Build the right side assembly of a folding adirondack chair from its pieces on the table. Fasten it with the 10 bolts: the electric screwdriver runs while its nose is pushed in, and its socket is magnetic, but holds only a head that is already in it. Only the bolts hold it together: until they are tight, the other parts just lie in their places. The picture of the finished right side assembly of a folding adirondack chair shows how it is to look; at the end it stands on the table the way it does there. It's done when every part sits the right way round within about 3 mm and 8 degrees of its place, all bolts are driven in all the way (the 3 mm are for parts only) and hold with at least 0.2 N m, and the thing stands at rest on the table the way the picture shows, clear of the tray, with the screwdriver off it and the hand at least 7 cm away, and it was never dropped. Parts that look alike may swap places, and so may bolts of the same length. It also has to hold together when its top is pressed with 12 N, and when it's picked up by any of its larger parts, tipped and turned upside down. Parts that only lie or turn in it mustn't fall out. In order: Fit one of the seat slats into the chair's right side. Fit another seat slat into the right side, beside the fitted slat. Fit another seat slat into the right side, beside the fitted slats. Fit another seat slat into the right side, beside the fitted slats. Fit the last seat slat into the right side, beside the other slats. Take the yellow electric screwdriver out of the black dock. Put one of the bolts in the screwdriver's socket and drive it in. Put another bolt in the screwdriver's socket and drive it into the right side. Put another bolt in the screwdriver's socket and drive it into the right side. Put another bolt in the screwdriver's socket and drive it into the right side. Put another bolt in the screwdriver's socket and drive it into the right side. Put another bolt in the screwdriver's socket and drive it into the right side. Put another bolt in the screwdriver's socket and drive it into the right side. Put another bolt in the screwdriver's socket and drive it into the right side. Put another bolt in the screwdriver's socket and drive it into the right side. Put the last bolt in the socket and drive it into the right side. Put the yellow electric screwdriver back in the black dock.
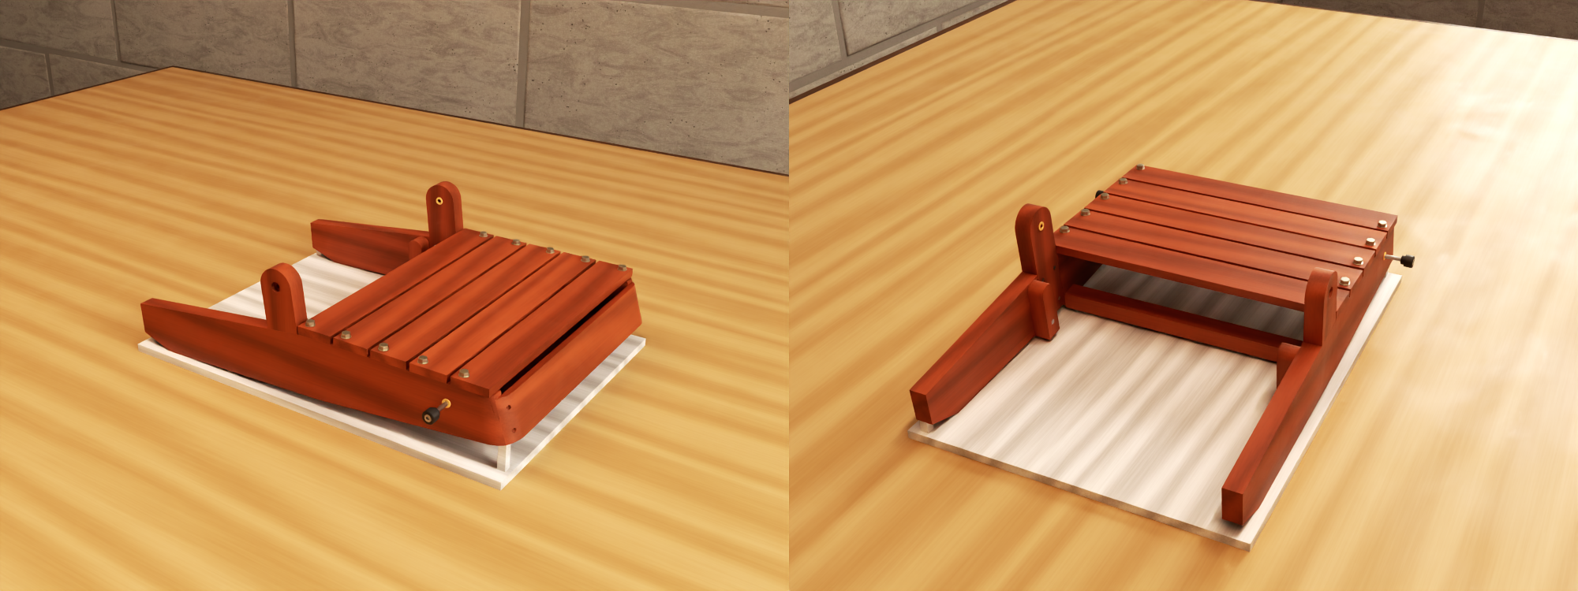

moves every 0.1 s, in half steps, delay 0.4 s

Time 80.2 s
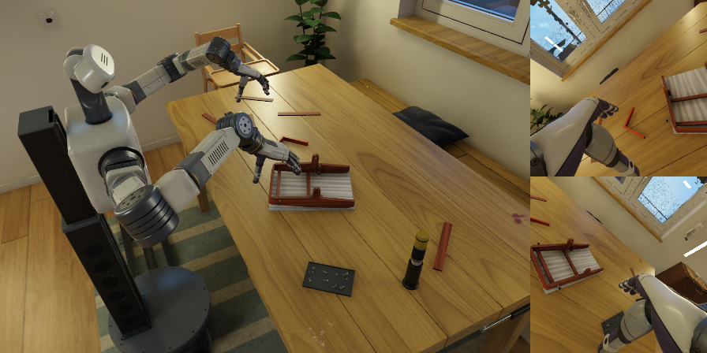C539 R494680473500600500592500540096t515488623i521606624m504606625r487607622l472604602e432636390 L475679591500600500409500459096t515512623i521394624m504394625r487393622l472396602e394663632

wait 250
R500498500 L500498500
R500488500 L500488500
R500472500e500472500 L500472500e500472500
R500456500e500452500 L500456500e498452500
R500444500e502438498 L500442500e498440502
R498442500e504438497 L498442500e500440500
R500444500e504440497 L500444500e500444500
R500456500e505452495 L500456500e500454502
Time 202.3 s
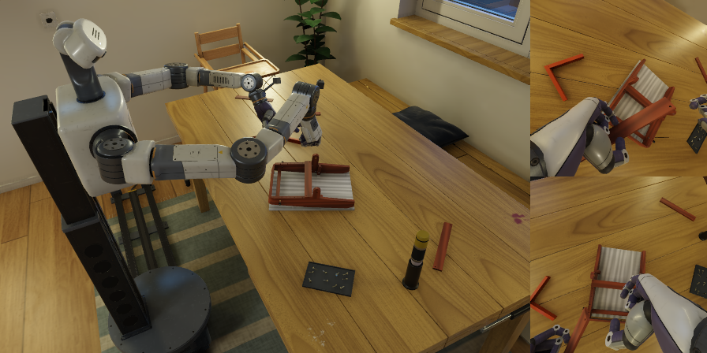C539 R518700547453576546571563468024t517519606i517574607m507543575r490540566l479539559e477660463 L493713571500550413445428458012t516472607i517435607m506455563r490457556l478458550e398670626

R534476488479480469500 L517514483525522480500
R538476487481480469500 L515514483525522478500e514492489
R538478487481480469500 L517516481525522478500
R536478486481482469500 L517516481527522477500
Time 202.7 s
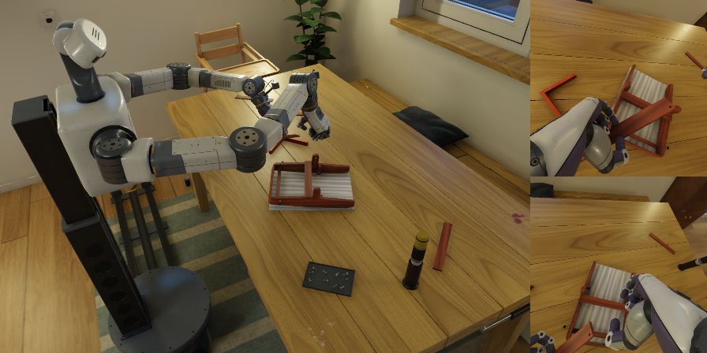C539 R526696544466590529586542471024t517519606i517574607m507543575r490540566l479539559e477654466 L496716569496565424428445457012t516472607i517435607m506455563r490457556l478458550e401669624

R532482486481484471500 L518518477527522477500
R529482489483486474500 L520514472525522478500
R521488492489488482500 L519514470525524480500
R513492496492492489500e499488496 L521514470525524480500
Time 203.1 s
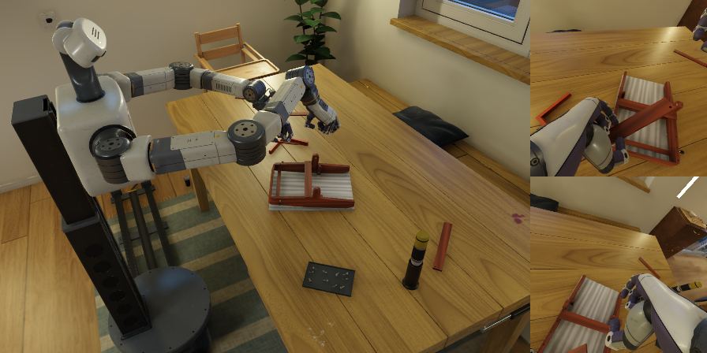C539 R534691541483598512596519480024t517519606i517574607m507543575r490540566l479539559e477649468 L499720566495578438415464461012t516472607i517435607m506455563r490457556l478458550e404668622

R508496497495496493500 L523516468527522477500
L525516465525522478500
L524518461525522478500
L528516459525522478500
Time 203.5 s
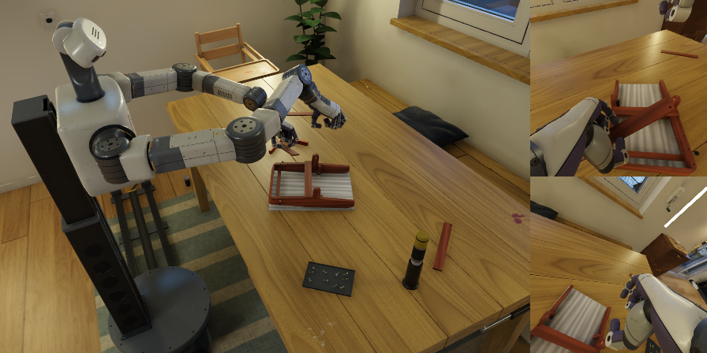C539 R540688539498600501599502488024t517519606i517574607m507543575r490540566l479539559e477646467 L503723561499588453406483471012t516472607i517435607m506455563r490457556l478458550e407668618

L527516457525522478500
L527518455525522480500
L522524460521518482500
L516530465518514485500e517516471
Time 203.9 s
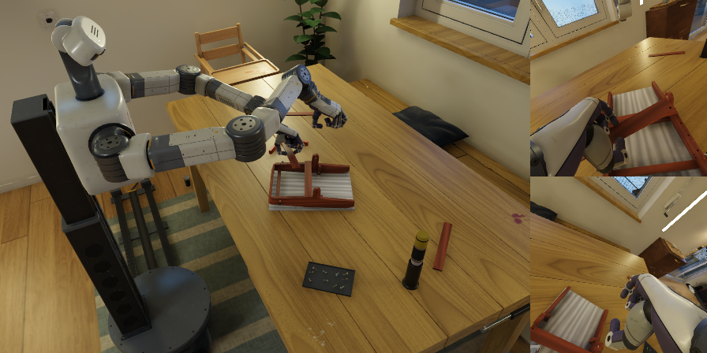C539 R540688538500600499599500489024t517519606i517574607m507543575r490540566l479539559e477645467 L508727555507595469401502485012t516472607i518435607m506455563r490457556l478458550e412669613

L510534478512510488500i502508496
L506534487507506493500
L503528495
L500522500t500493497
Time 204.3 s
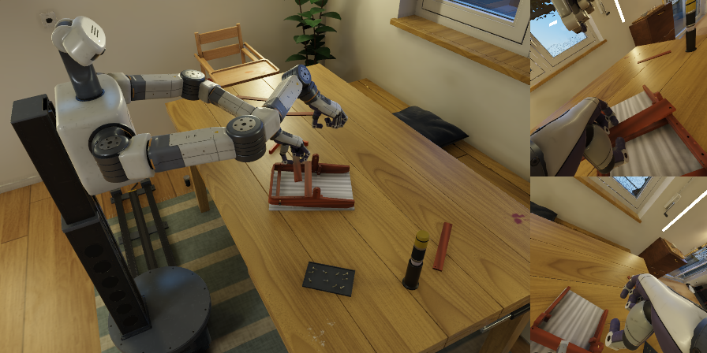C539 R540688538500600499599500489024t517519606i517574607m507543575r490540566l479539559e477645467 L513731547516597483401516501012t516472607i518435607m506455563r490457556l478458550e416671605

L500512500
hold
hold
hold
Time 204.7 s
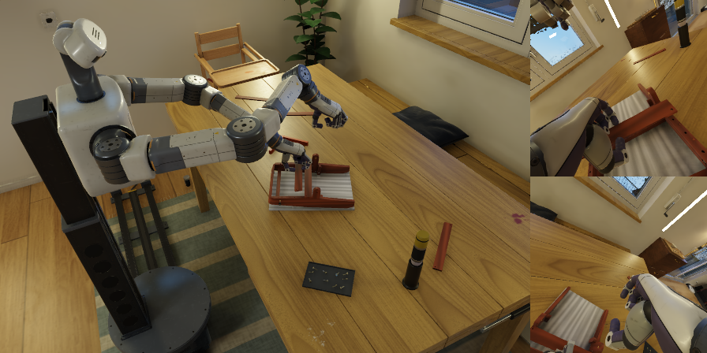C539 R540688539500600499599500489024t517519606i517574607m507543575r490540566l479539559e477646467 L515737545519597486402520505012t516472607i518435607m506455563r490457556l478458550e418675602

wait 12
Lt501493497
hold
hold
hold
hold
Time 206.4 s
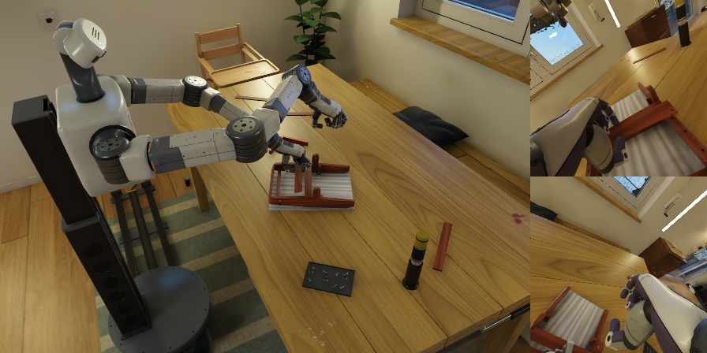C539 R540688538500600499599500489024t517519606i517574607m507543575r490540566l479539559e477646467 L515738544519597486402520505012t516472607i518435607m506455563r490457556l478458550e417676602

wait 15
Li500507497
hold
hold
hold
hold
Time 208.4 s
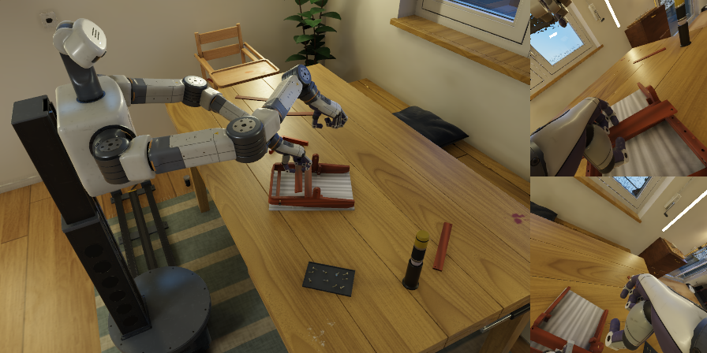C539 R540688538500600499599500489024t517519606i517574607m507543575r490540566l479539559e477646467 L515738544519597486402520505012t516472607i518435607m506455563r490457556l478458550e417676602

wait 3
L500502502
L502504502498500500500
L502510502496500503500
L502514502493500505500
L502518502493500505500
L502520502492498503500
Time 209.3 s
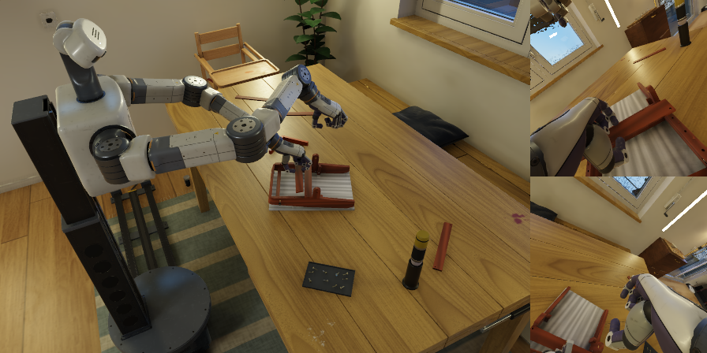C539 R540688538500600499599500489024t517519606i517574607m507543575r490540566l479539559e477646467 L515739545519597486402520505012t516472607i518435607m506455563r490457556l478458550e417676602

L502520502494500503500
L502518502496500503500
L502512502
L500508500
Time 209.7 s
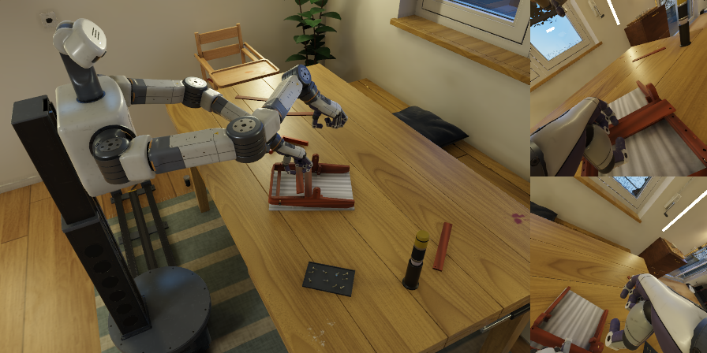C539 R540688538500600499599500489024t517519606i517574607m507543575r490540566l479539559e477646467 L515741545517597482402518504012t516472607i518435607m506455563r490457556l478458550e418677601

hold
L500502500
L500502500
hold
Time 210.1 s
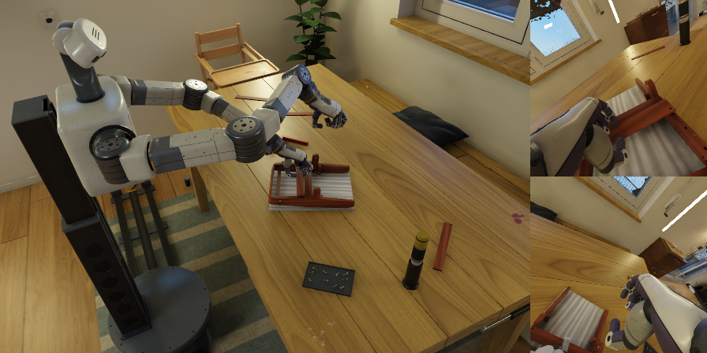C539 R540688538500600499599500489024t517519606i517574607m507543575r490540566l479539559e477646467 L516745545515597480401516504012t516472607i518435607m506455563r490457556l478458550e418679599

hold
hold
hold
hold
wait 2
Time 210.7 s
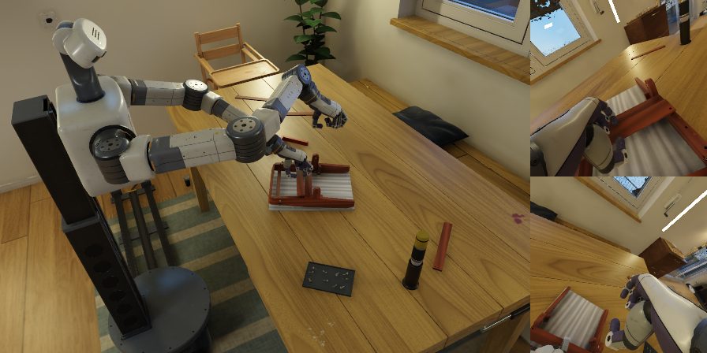C539 R540688538500600499599500489024t517519606i517574607m507543575r490540566l479539559e477646467 L516745545515597480401516504012t516472607i518435607m506455563r490457556l478458550e418679599

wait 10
Lt501493496
hold
hold
hold
Lt500493497
hold
hold
hold
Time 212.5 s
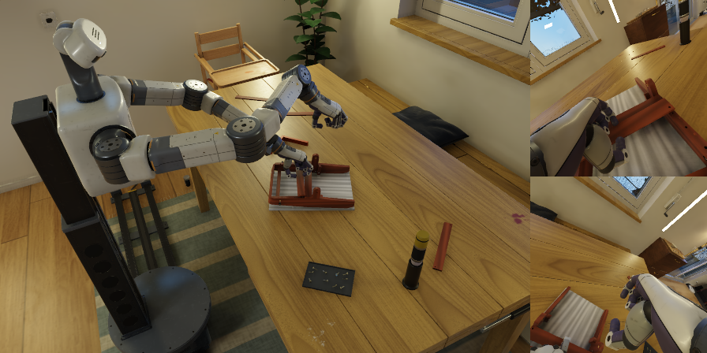C539 R540688538500600499599500489024t517519606i517574607m507543575r490540566l479539559e477646467 L516745545515597480401516504012t517472606i517434607m506455563r490457556l478458550e418679599

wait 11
Li502508496
hold
hold
hold
hold
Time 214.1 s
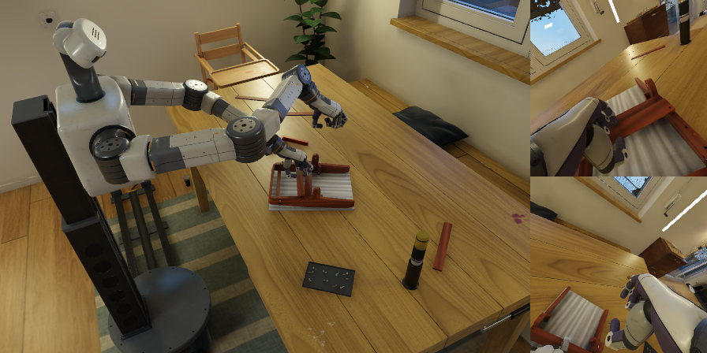C539 R540688538500600499599500489024t517519606i517574607m507543575r490540566l479539559e477646467 L516745545515597480401516504012t516472606i517434607m506455563r490457556l478458550e418679599

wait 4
L498502500500502500500
L498504500498506500500
L498506500498508500500
L500506500
L500504500e504494499
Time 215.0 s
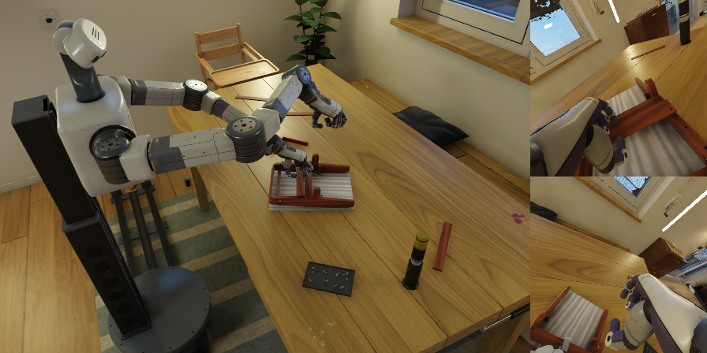C539 R540688538500600499599500489024t517519606i517574607m507543575r490540566l479539559e477646467 L516745545515597480401516504012t516472606i518435607m506455563r490457556l478458550e418679599

Re500494500 L500502500
hold
hold
L500502500t500497498i500504498
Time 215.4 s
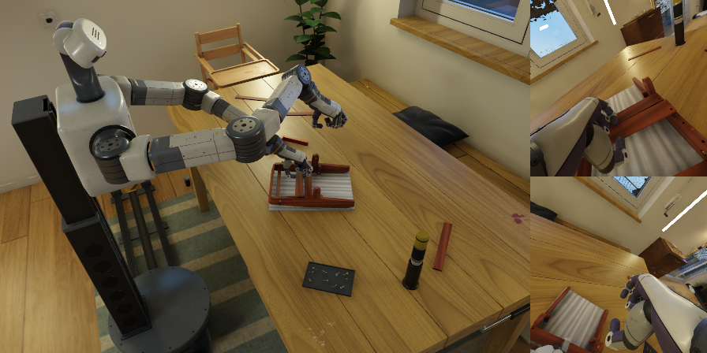C539 R540688539500600499599500489024t517519606i517574607m507543575r490540566l479539559e477646467 L515746545514597478402516507012t516472606i518435607m506455563r490457556l478458550e418679599

Lt500499500i500501500
Lt500502500i500498500
Lt499505501i500496500
Li500496500
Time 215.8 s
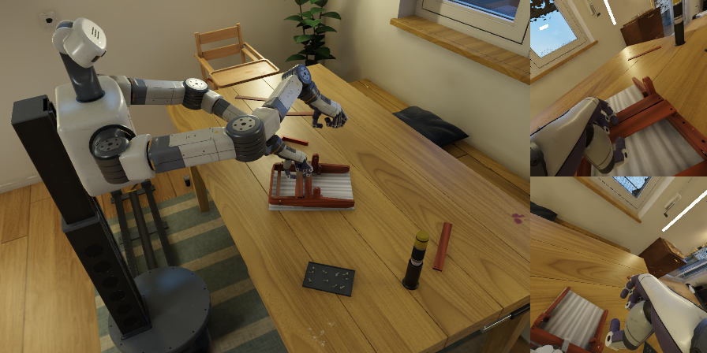C539 R540688539500600499599500489024t517519606i517574607m507543575r490540566l479539559e477645467 L515746545514597478402516507012t516472606i518435607m506455563r490457556l478458550e418678599

Lt500503500i499497500m500501504r500502502l500501501
Li499498500m500500506r500502506l501502505
Lm500500506r500500505l501501504
Lm500500506r500501503l501501506
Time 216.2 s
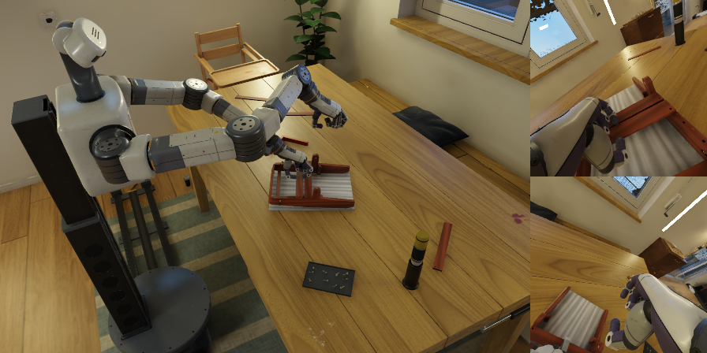C539 R540688538500600499599500489024t517519606i517574607m507543575r490540566l479539559e477645467 L515746545514597478402516507015t516474607i518433607m506455563r490457556l478458550e418678599

L502500500500500498500m500501505r500500502
L504500499t501500500m500501504r500500502l500501504
L504500499499500496500r500500502l500500502
L504500499m500500501r500500502
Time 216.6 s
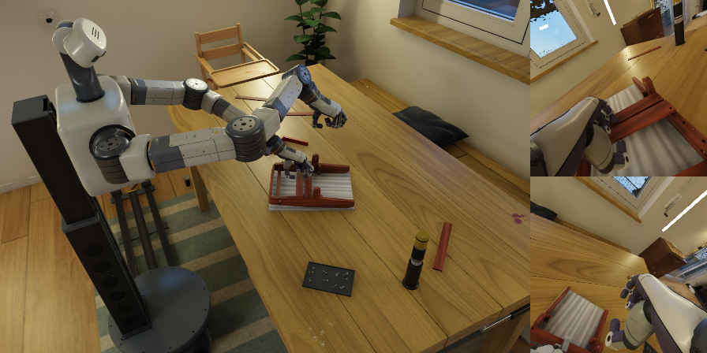C539 R540688538500600499599500489024t517519606i517574607m507543575r490540566l479539559e477645467 L515746545514597478402516507019t516477607i517429607m506456568r490459560l478460554e418678599

Lr500500502
Lr500500502
hold
Lr500501501
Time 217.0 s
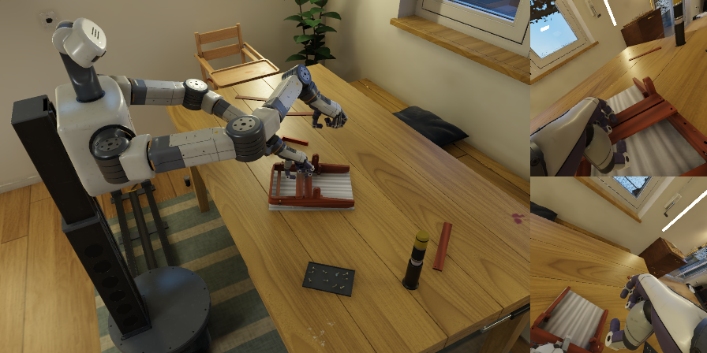C539 R540688538500600499599500489024t517519606i517574607m507543575r490540566l479539559e477645467 L516746545516596478402518507019t517477607i517429607m506457574r490459563l478461559e418678599

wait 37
L502500500
L504500499
L504500499
L504500499
hold
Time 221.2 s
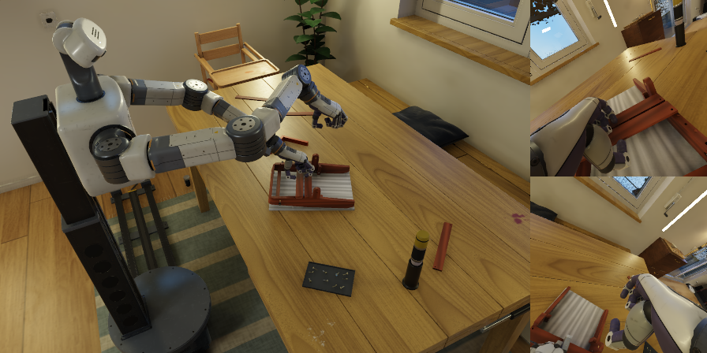C539 R540688538500600499599500489024t517519606i517574607m507543575r490540566l479539559e477645467 L516746545516596478402518507019t517477607i517429607m506457574r490460566l478460559e418679599

L502502500
L502502502
hold
L502500500
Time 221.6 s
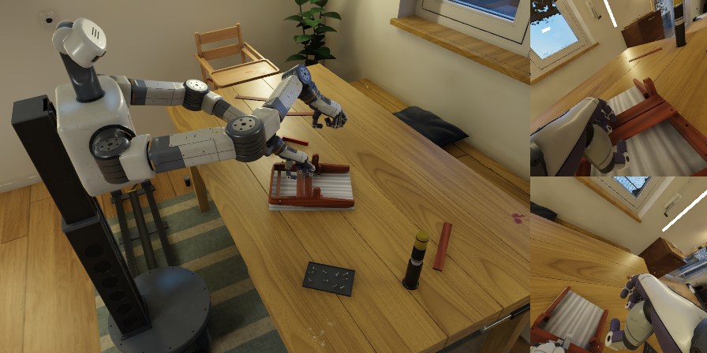C539 R540688538500600499599500489024t517519606i517574607m507543575r490540566l479539559e477645467 L517747545516596478402518507019t517477607i517429607m506457574r490460566l478460559e418678598

hold
L500498498
L498496500t499502499i499498500
L496494501
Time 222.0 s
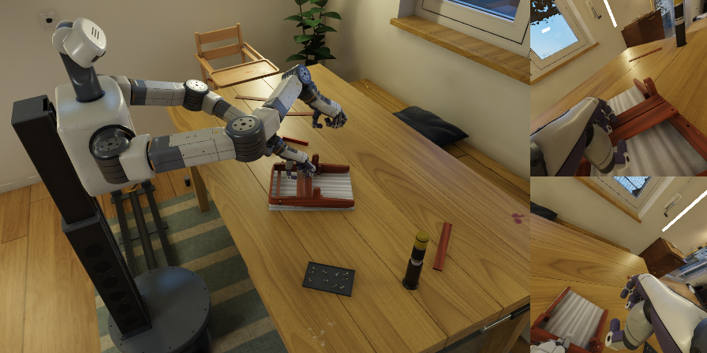C539 R540688538500600499599500489024t517519606i517574607m507543575r490540566l479539559e477645467 L517747545516596478402518507019t517477607i517429607m506457574r490460566l478460559e418679598

L496490501i500499500
L496484501
L498482500
L498484500
L498490500
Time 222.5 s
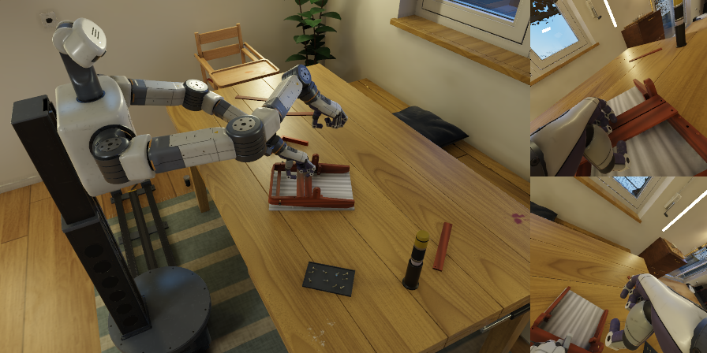C539 R540688538500600499599500489024t517519606i517574607m507543575r490540566l479539559e477645467 L517746545516596478402518507022t516479606i517428607m506457574r490460566l478460559e418678598

hold
hold
L500500500
hold
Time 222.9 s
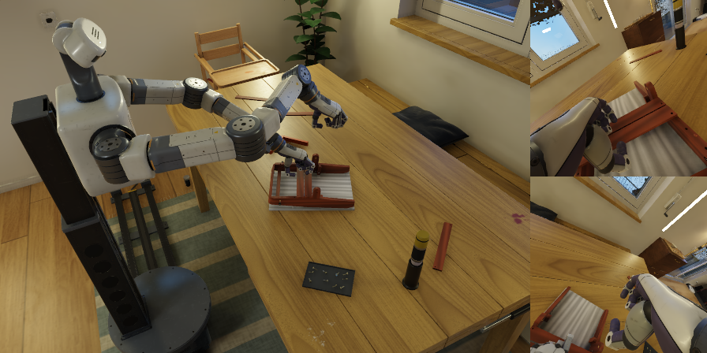C539 R540688538500600499599500489024t517519606i517574607m507543575r490540566l479539559e477645467 L517743545517596478402518507022t516479606i517428607m506457574r490460566l478460559e418677600

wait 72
L500494500
L500488500
L495476505500498500500
L488470514500496500500
L477468532500490502500
L464472549501484504500
